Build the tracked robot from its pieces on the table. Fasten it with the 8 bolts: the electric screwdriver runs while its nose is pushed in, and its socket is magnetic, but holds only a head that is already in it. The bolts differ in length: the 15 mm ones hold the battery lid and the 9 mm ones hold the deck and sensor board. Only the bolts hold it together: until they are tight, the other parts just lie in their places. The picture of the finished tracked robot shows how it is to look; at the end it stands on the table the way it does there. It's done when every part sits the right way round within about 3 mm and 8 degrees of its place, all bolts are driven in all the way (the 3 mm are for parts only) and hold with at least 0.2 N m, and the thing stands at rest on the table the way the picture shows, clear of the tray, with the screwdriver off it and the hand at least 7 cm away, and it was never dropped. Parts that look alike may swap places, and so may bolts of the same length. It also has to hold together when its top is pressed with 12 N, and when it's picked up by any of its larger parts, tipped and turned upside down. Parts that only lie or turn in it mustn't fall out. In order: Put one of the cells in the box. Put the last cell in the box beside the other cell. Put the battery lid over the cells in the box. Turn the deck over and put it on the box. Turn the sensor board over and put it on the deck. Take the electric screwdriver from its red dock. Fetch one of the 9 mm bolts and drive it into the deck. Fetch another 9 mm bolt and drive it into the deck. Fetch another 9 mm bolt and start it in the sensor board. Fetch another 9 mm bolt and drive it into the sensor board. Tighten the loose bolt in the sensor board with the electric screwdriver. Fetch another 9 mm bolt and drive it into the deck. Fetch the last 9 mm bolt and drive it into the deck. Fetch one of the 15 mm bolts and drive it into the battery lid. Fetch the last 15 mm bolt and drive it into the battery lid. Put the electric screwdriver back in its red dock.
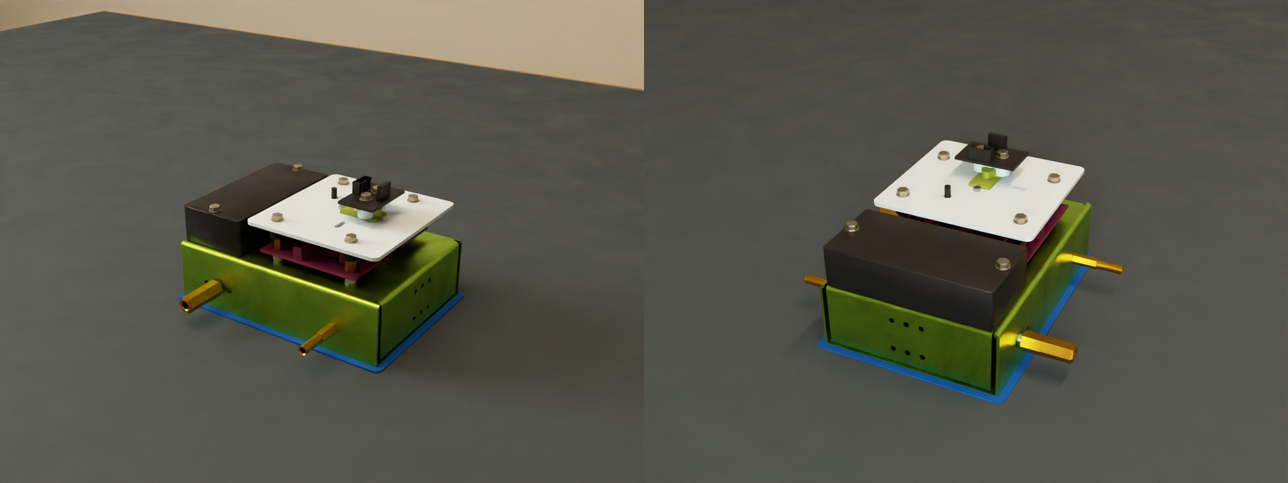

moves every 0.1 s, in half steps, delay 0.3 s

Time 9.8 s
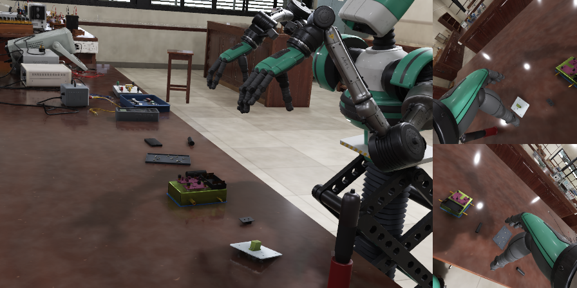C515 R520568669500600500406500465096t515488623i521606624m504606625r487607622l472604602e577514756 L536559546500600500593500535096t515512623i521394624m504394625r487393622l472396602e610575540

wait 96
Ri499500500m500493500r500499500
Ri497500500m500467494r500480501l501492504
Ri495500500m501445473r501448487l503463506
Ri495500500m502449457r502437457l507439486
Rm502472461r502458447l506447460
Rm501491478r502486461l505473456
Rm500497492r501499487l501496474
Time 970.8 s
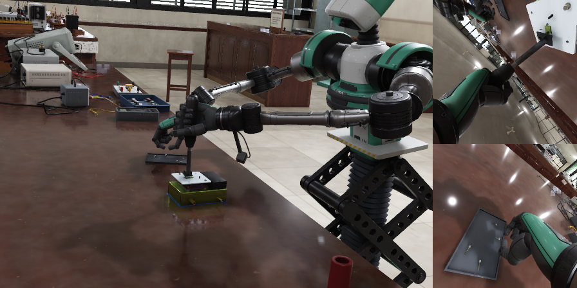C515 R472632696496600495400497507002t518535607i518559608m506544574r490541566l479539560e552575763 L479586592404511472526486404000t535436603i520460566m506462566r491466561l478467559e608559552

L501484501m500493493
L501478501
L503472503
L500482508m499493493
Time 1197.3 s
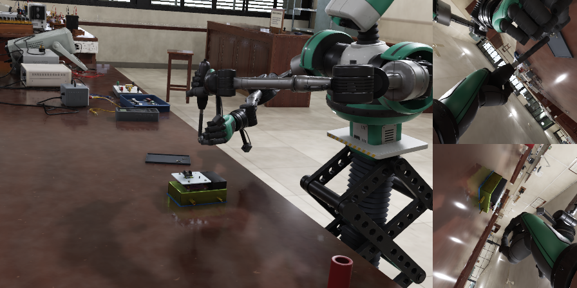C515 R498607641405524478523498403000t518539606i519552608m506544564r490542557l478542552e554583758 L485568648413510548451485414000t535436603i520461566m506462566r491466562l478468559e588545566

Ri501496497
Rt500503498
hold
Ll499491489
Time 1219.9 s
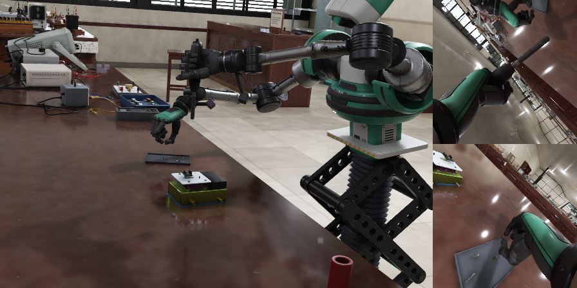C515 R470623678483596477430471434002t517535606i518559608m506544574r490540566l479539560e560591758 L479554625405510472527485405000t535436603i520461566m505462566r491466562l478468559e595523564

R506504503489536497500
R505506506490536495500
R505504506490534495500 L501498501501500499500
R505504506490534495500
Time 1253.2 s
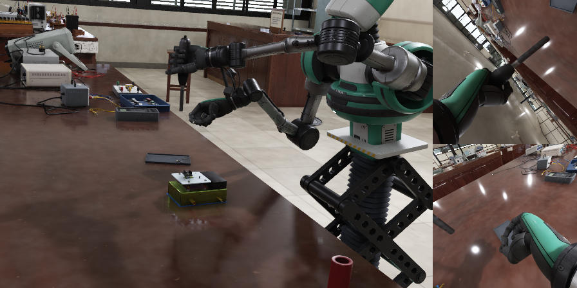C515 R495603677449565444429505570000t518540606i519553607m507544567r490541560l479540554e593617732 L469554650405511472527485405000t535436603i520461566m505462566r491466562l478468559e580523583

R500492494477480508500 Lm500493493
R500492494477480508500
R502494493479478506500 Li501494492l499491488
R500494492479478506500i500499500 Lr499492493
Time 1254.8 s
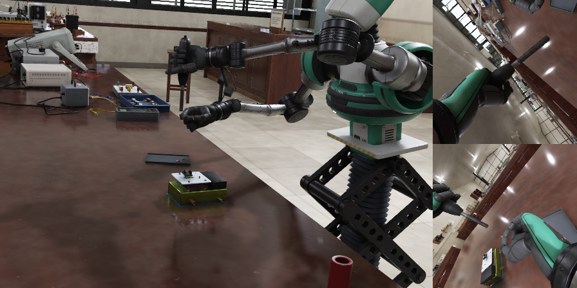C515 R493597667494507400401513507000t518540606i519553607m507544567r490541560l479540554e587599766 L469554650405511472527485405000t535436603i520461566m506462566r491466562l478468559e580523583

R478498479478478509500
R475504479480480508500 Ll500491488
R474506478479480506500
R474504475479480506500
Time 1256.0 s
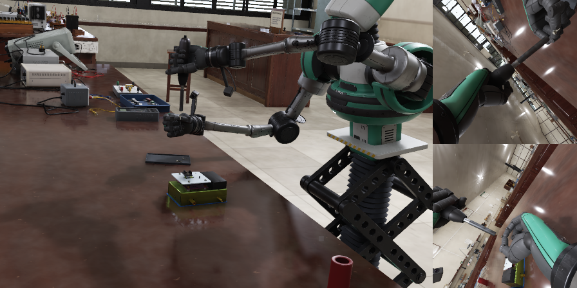C515 R484594654526476406404500473000t518541606i519553607m507544567r490541560l479540554e575612732 L469554650405511472527485405000t535436603i520461566m506462566r490466562l478468559e580523583

R501498501499500501500
hold
hold
hold
Lm499492494
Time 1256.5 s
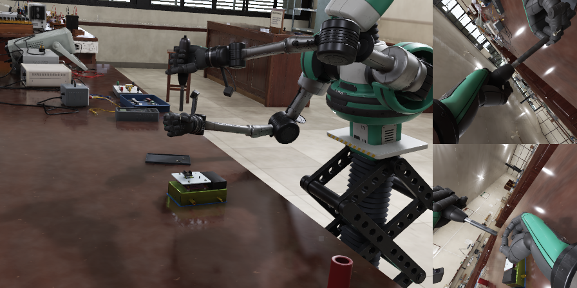C515 R484594654526476407404500473000t518541606i519553607m507544567r490541560l479540554e575612732 L469554650405511472527485405000t535436603i520461566m506462566r490466562l478468559e580523583

Ri500498500
hold
Lr500492493
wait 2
Rt500503498
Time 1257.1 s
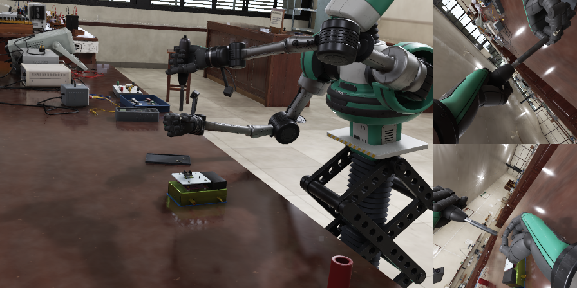C515 R484594654526476407404500473000t518540606i519553608m507544567r490541560l479540554e575612732 L469554650405511472527485405000t535436603i520461566m505462566r490466562l478468559e580523583

hold
Ri500498499
Lm500492493r499492493
hold
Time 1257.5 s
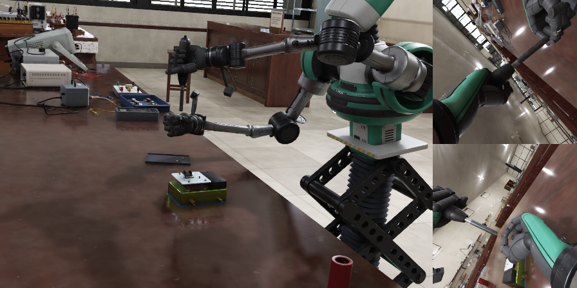C515 R484594654526476407404500473000t517541606i519553608m507544567r490541560l479540554e575612732 L469554650405511472527485405000t535436603i520461566m505462566r491466562l478468559e580523583

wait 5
Ll500491489
hold
Rt501502499 Lm500492494
hold
Lr498492493
hold
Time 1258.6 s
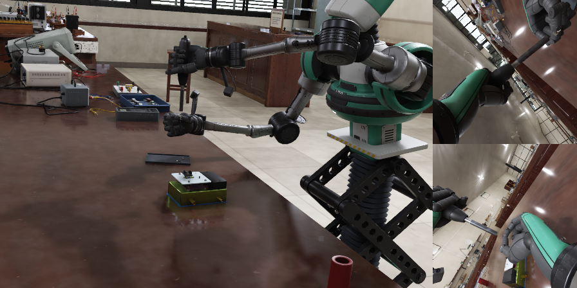C515 R484594654526476407404500473000t517541606i519553608m507544567r490541560l479540554e575612732 L469554650405511472527485405000t535436603i520461566m505462566r491466562l478468559e580523583

hold
hold
hold
Lr499492493
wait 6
Lr500492493
Ri500497498
hold
hold
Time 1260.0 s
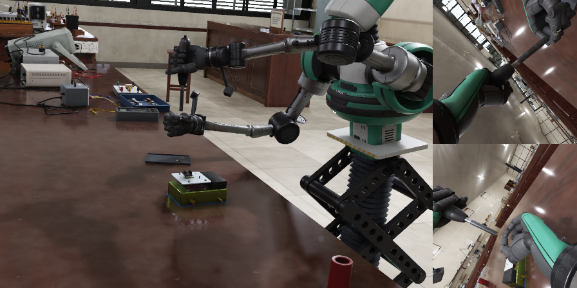C515 R484594654526476407404500473000t518541606i519553608m507544567r490541560l479540554e575612732 L469554650405511472527485405000t535436603i520461566m506462566r490466562l478468559e580523583

hold
hold
hold
Lr499492493
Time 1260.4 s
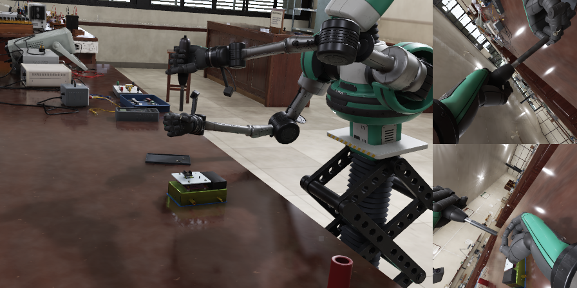C515 R484594654526476407404500473000t518540606i519553608m507544567r490541560l479540554e575612732 L469554650405511472527485405000t535436603i520461566m506462566r491466562l478468559e580523583

hold
hold
hold
hold
hold
hold
Lr498492493
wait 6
Lr499492493
hold
hold
hold
Lm499493493
Lr500492493
hold
hold
hold
hold
R501498501500506500500t500504498i501496498 Lm500492494
R503496503500516500500m500500499r500501499l500500499
R504494504500520500500m500500498r500501498
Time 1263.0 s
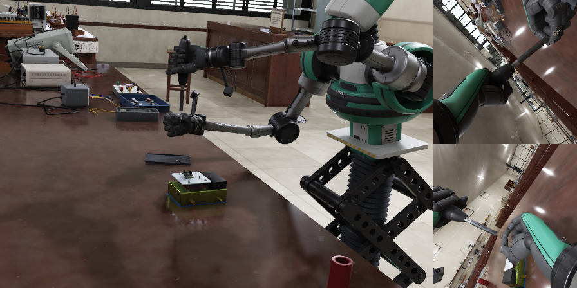C515 R484594654526476407404500473000t518540606i519553608m507544567r490541560l479540554e575612732 L469554650405511472527485405000t535436603i520461566m505462566r491466562l478468559e580523583

R504494504500520500500l500501498
R503496503500514500500m500500498 Lr499492492
hold
Rr500501499
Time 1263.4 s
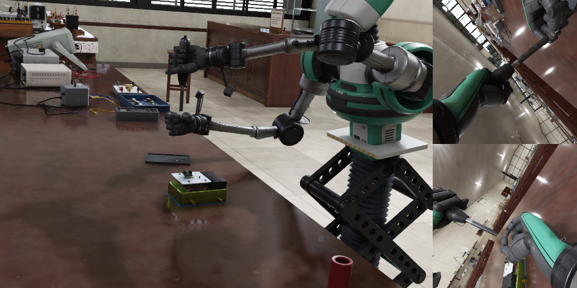C515 R484593654514476404401500485000t518540606i519552608m507544565r490542558l478541553e580614732 L469554650405511472527485405000t535436603i520461566m505462566r491466562l478468559e580523583

Ll499491489
hold
Lr498492493
hold
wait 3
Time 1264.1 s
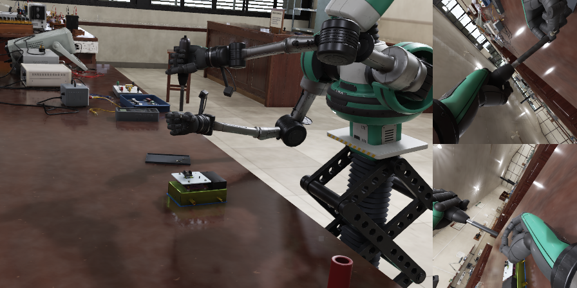C515 R484593654512476404401500488000t518540606i519552608m507544564r490543557l478541552e582615732 L469554650405511472527485405000t535436603i520461566m505462566r491466562l478468559e580523583

Ll500491489
Lr499492493
hold
hold
hold
Lr500492493
hold
Ll500491488
hold
Rt501504498
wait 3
Lr499492493
hold
Lm500492493
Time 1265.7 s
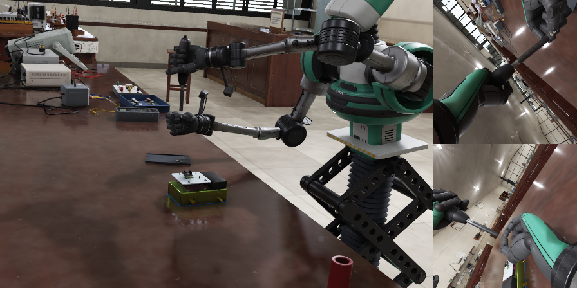C515 R484593654512476404401500488000t518540606i519552608m507544564r490543557l478541552e582615732 L469554650405511472527485405000t535436603i520461566m506462566r490466562l478468559e580523583

hold
hold
hold
hold
Lr498492493
hold
Lm500492494
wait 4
Lr499492493
hold
hold
hold
R501496499
R501494499 Lr500492492
R501494499
R501494499
R501492499 Lr499492493
R503492500
R503494500500506500500
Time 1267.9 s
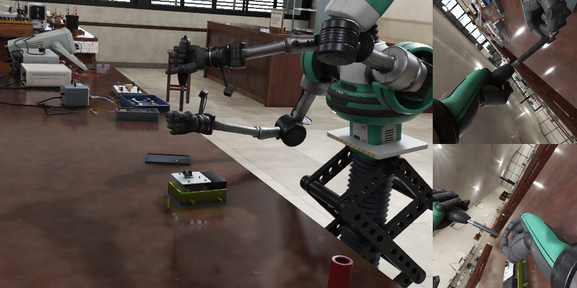C515 R484592654512476404401500488000t518540606i519552608m507544564r490543557l478541552e581614733 L469554650405511472527485405000t535436603i520461566m506462566r491466562l478468559e580523583

R503494500500512500500
R503494500500514500500
R503496500500514500500
R500496500500506500500
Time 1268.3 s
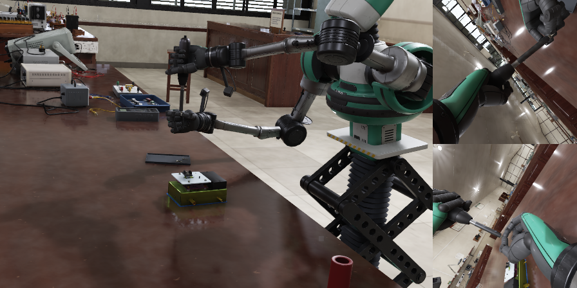C515 R484591654508476403400500492000t518540606i519552608m507544564r490543557l478541552e583615733 L469554650405511472527485405000t535436603i520461566m506462566r491466562l478468559e580523583

R500496500499498499500
R500496500500490500500
R499496501500484500500 Lm499492494
R499496501500482500500
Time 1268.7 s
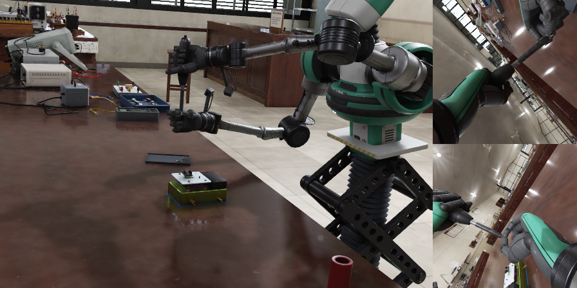C515 R484590654503476403400500497000t518540606i519552608m507544564r490543557l478541552e585615733 L469554650405511472527485405000t535436603i520461566m506462566r491466562l478468559e580523583

R499496501500480500500
R500496500500482500500
R500496500500484500500
hold
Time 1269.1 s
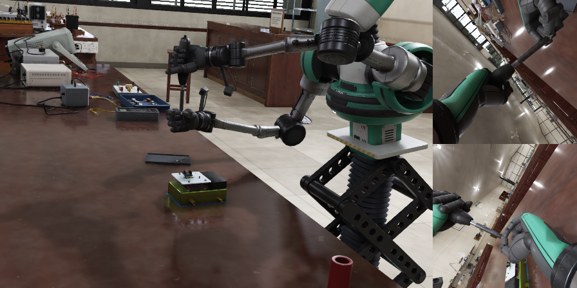C515 R484590654513476404401500486000t518540606i519552608m507544564r490543557l478541552e581614733 L469554650405511472527485405000t535436603i520461566m505462566r491466562l478468559e580523583

R501496499501504501500
R503496497501514501500
R504496499500518500500e524506505
R504496499500516500500 Lr498492493
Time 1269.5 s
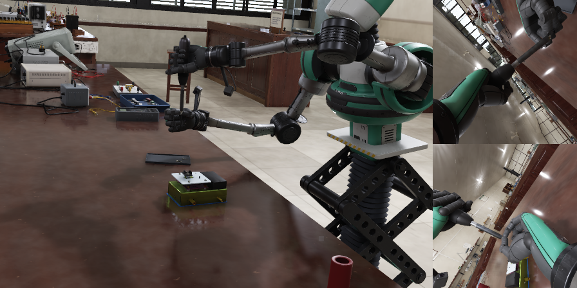C515 R484590654520476405402500479000t518540606i519552608m507544564r490543557l478541552e577613734 L469554650405511472526485405000t535436603i520461566m505462566r491466562l478468559e580522583

R503498500500512500500
R503500500
R501502499499498501500 Lr499492493
R500506500 Li501494492m500492493
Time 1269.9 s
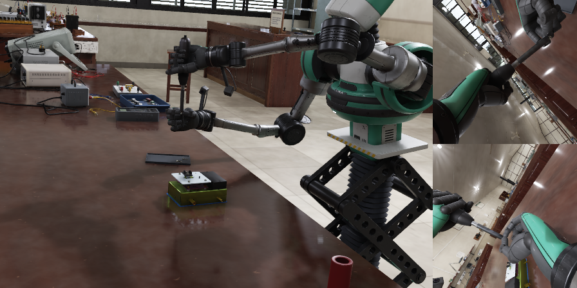C515 R484590654511476403401500489000t518540606i519553608m507544564r490543557l478541552e581614734 L469554650405511472526485405000t535436603i520461566m505462566r490466562l478468559e580522583

R500508500500496500500
R500510500
R500508500
R500508500
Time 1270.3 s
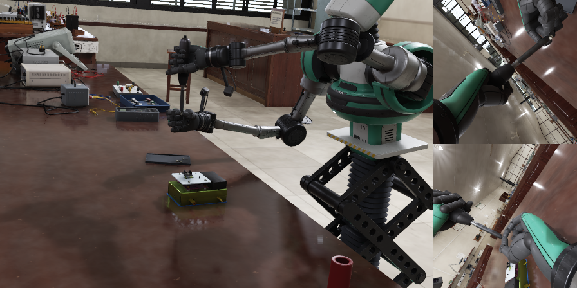C515 R484590654511476404401500489000t518540606i519553608m507544564r490543557l478541552e581614733 L469554650405511472526485405000t535436603i520461566m505462566r490466562l478468559e580523583

R500506500
Li500494492
hold
Lr500492493l501490489
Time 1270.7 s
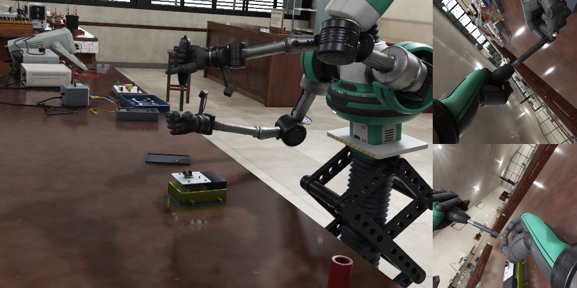C515 R484593654512476404401500488000t518540606i519553608m507544564r490543557l478541552e581614732 L469554650405511472527485405000t535436603i521461566m505462566r490466562l478468559e580523583

Lm500492494
hold
hold
Lr499492493l500491489
Ll499491489
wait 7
Ri500497498 Lr498492493
hold
hold
hold
Lr499492493
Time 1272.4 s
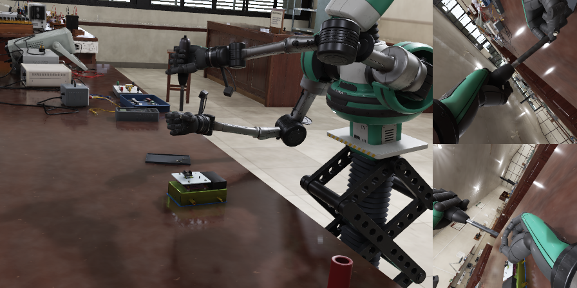C515 R484593654512476404401500488000t518540606i519553608m507544564r490543557l478541552e581614732 L469554650405511472527485405000t535436603i520461566m506462566r490466562l478468559e580523583

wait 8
Lr500492493
hold
hold
hold
hold
Lr499492493
hold
hold
hold
hold
hold
hold
Li500493493
Lr498492493
R501494501500498500500
R500490503500496500500
R501490504500496500500 Li500494492m499493493
R503492503500496500500 Ll499491488
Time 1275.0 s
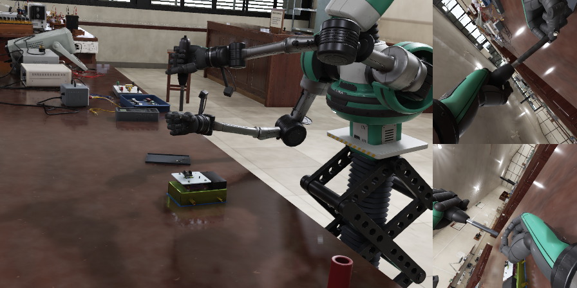C515 R484593654512476404401500488000t518540606i519553608m507544564r490543557l478541552e581614732 L469554650405511472527485405000t535436603i520461566m506462566r490466562l478468559e580523583

R503494503
R503494500500502500500
R503494500500510500500 Lr499492492
R503492500500514500500
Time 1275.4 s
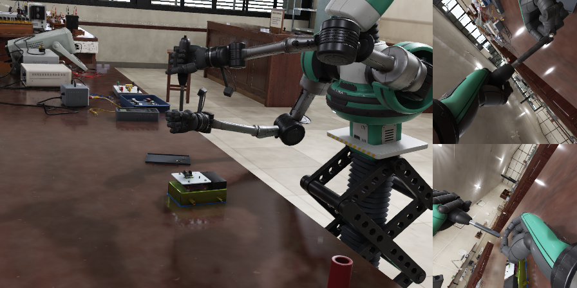C515 R484591655515476404401500485000t518540606i519553608m507544564r490543557l478541552e580614733 L469554650405511472527485405000t535435603i520461566m505462566r490466562l477468559e580523583

R503492500500514500500 Lr500492492
hold
R501496499500500500500 Li501494492m500492494
R499496499500492500500
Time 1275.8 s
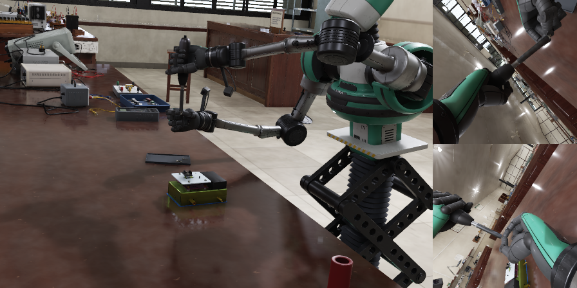C515 R484590655508476403400500492000t518540606i519553608m507544564r490543557l478541552e582614734 L469554650405511472527485405000t535436603i520461566m505462566r490466562l477468559e580523583

R499496499500486500500 Lr499492493l500491488
R499496501500482500500
R499498501500480500500
R497496500499482501500
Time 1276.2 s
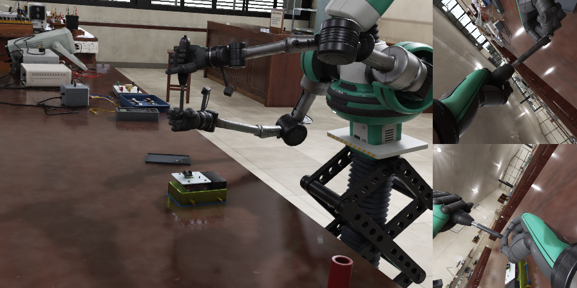C515 R484589654509476403400500490000t518541606i519553608m507544564r490543557l478541552e582614734 L469554650405511472527485405000t535436603i520461566m505462566r491466562l477468559e580523583

R499496499500484500500
R501498499500490500500
R503498500500500500500
R503496500500510500500
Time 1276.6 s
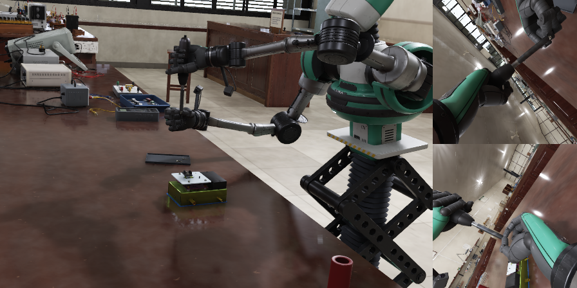C515 R484589655522475406403500477000t517541606i519553608m507544564r490543557l478541552e577613734 L469554650405511472527485405000t535436603i520461566m505462566r491466562l478468559e580523583

R504496502501516501500
R504496502501518501500 Lm500492493
R503496500500514500500 Li500494492
R501496499500508500500
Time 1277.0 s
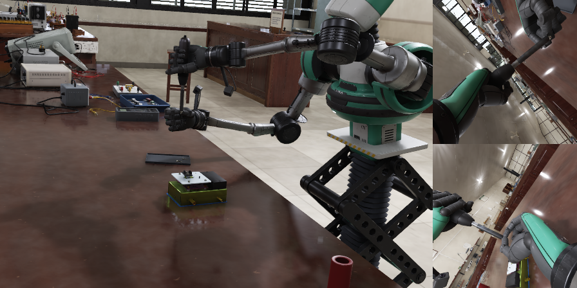C515 R484589655519476405402500481000t517541606i519553608m507544564r490543557l478541552e578613734 L469554650405511472526485405000t535436603i520461566m505462566r491466562l478468559e580522583

R500500500500500500500
R500502500500496500500
R500506500500496500500e494498503 Lm500492494
R501508501
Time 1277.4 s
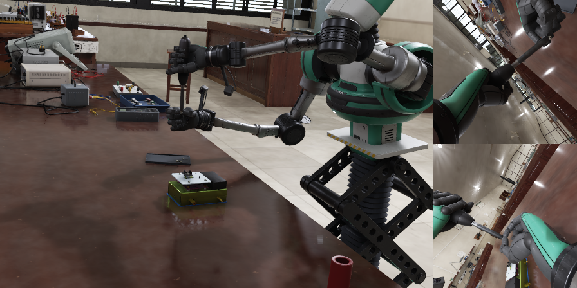C515 R484589655512476404401500487000t517541606i519553608m507544564r490543557l478541552e581614734 L469554650405511472526486405000t535436603i520461566m505462566r491466562l478468559e580522583

R501510501
R501510501
R501508499 L503498500500500500500
R501506499
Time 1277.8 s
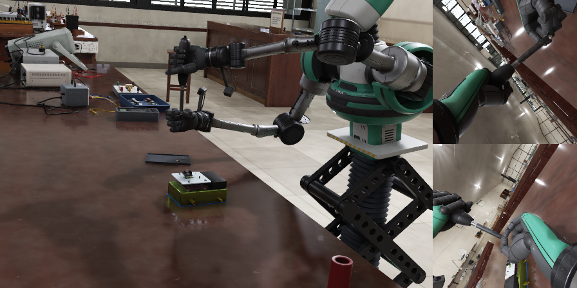C515 R484591655515476404401500485000t518541606i519553608m507544564r490543557l478541552e580614734 L469554650405511472527485405000t535436603i520461566m506462566r491466562l478468559e580523583

hold
L500496500l500490489
hold
hold
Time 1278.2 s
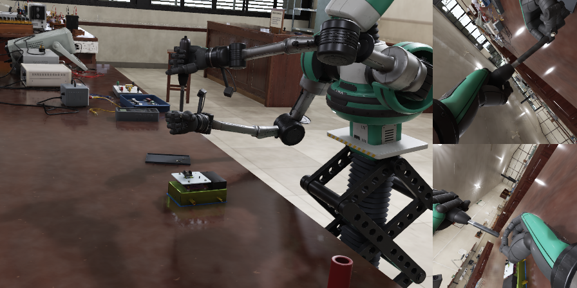C515 R484592655515476404401500485000t518541606i519553608m507544564r490543557l478541552e580614733 L469554650405510472527485405000t535436603i520461566m506462566r491466562l478468559e580523583

hold
hold
hold
hold
hold
hold
hold
Lr498492493
hold
hold
Lr499492493l500491488
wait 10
Lr500492493
hold
hold
Lm499492493
Lr499492493l499491489
hold
hold
hold
Ri501496498
hold
hold
hold
hold
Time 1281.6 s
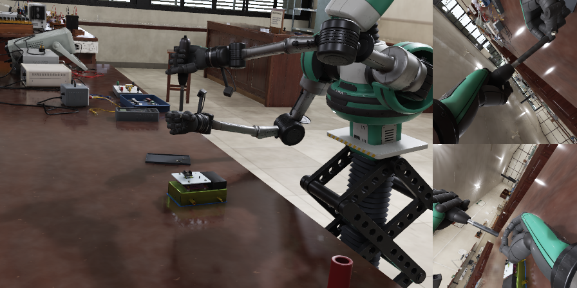C515 R484592655515476404401500485000t518541606i519553608m507544564r490543557l478541552e580614733 L469554650405510472527485405000t535436603i520461566m505462566r491466562l477468559e580523583

hold
Ll500491488
R501494501 Lm500492494r498492493
R501492501
R500494500
R500494500
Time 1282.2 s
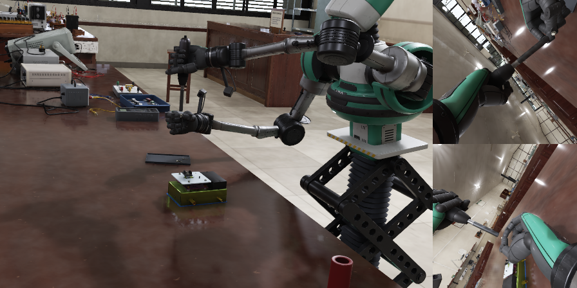C515 R484592655515476404401500485000t518540606i519553608m507544564r490543557l478541552e580614733 L469554650405510472527485405000t535436603i520461566m505462566r491466562l478468559e580523583

R500494500 Li501494492
R500494500500504500500 Lr499492493
R503494500500510500500
R503494500500514500500
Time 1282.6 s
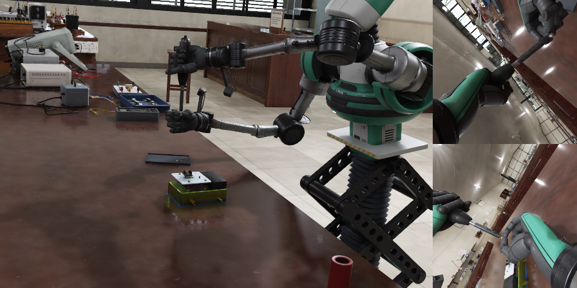C515 R484591655515476404401500485000t518540606i519553608m507544564r490543557l478541552e580614734 L469554650405510472527485405000t535436603i520461566m505462566r490466562l478468559e580523583

R503492500499514501500
Li500494492
R501496501500498500500 Lr500492493
R500496500500490500500
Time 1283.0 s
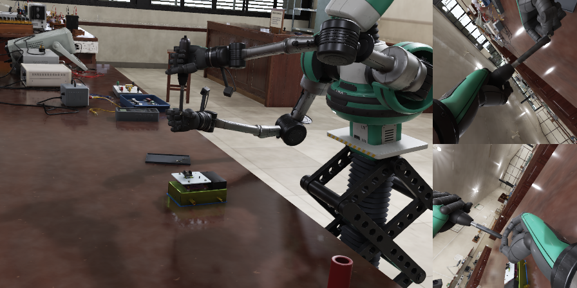C515 R484590655508476403400500492000t518540606i519553608m507544564r490543557l478541552e582614734 L469554650405510472527485405000t535436603i521461566m505462566r490466562l478468559e580523583

R499496499500486500500
R497496500500482500500
R499496501500482500500
R500498500500482500500
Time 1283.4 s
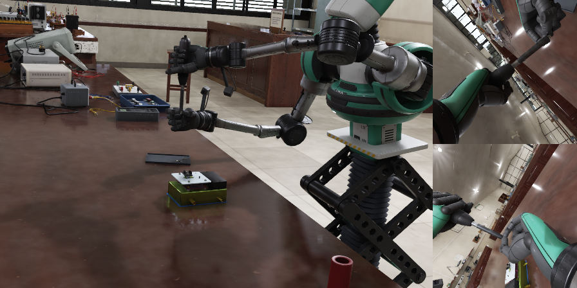C515 R484589655510476403401500490000t518541606i519553608m507544564r490543557l478541552e582614734 L469554650405511472527485405000t535436603i520461566m505462566r491466562l478468559e580523583

R500498500500484500500
R500498500500490500500
R501496501500502500500 Lr499492493
R503496500501512501500
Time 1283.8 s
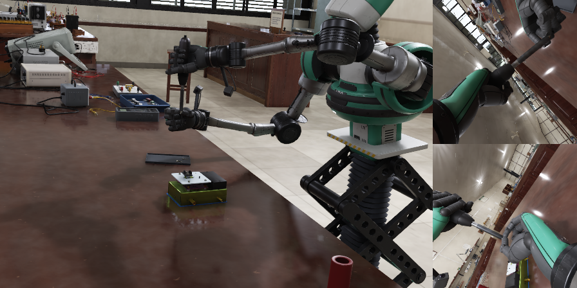C515 R484589655522476406403500477000t517541606i519553608m507544564r490543557l478541552e577613734 L469554650405511472527485405000t535436603i520461566m505462566r491466562l478468559e580523583

R503496500500516500500t502504498
R503494500500516500500
R503494500500514500500
R503496500 Lm500493493
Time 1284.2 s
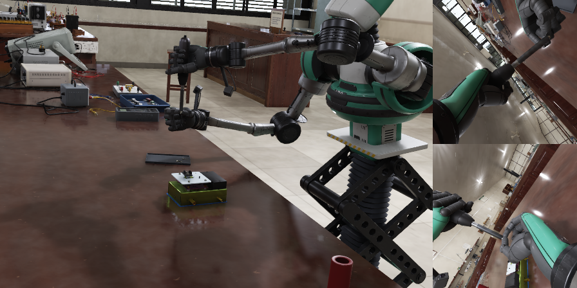C515 R484589655520476405402500480000t517541606i519553608m507544564r490543557l478541552e577612734 L469554650405511472527485405000t535436603i520461566m505462566r491466562l478468559e580523583

R500500500500500500500
R500502500500494500500 Lr498492492
R500506500
R501508499
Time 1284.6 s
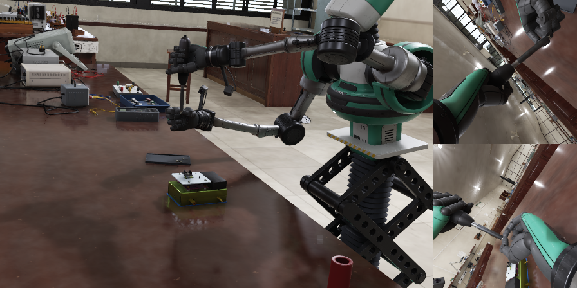C515 R484589655513476404401500487000t517541606i519553608m507544564r490543557l478541552e580614734 L469554650405511472527486405000t535436603i520461566m505462566r491466562l478468559e580522583

R501510499 Lr499492493l500490489
R503510500 Lm500492494
R501508501
R501506501
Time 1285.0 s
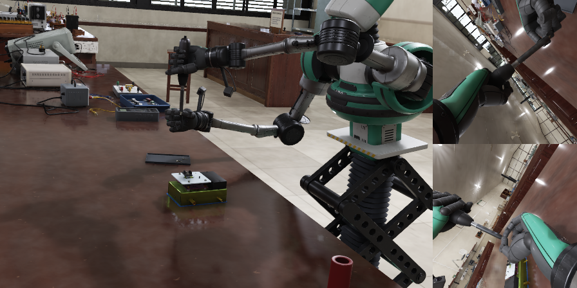C515 R484590655515476404401500485000t518540606i519553608m507544564r490543557l478541552e580614734 L469554650405511472526485405000t535436603i520461566m506462566r490466562l478468559e580523583

hold
hold
hold
hold
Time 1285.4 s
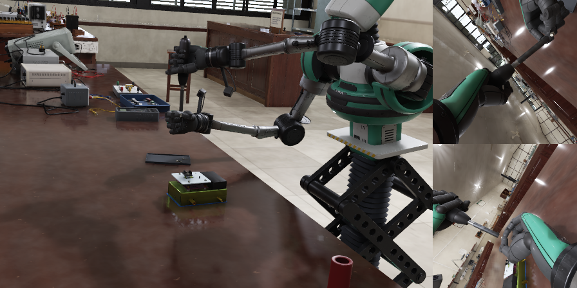C515 R484592655515476404401500485000t518540606i519553608m507544564r490543557l478541552e580614733 L469554650405510472527485405000t535436603i520461566m505462566r491466562l478468559e580523583

hold
hold
hold
hold
Lr500492493
hold
hold
Lr499492493
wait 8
Ll499491489
hold
hold
Lm499492494
Lr498492493
hold
hold
hold
Lr499492493
hold
Ll500491488
hold
hold
Lm500492494
Lr500492493
hold
hold
hold
L503496500
L503488500
L501480499
L503476500
L503476500m500493493
L501478501e507478507
